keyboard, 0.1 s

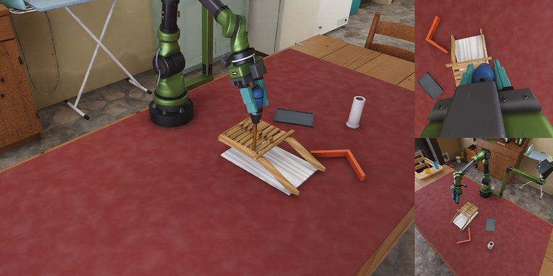R 142 525 898, 33 90 -29, -69 2 -72, 40. Camera 771, 0 58 82, 100 -1 0

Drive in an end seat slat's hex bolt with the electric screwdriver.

> d1 w1 x40
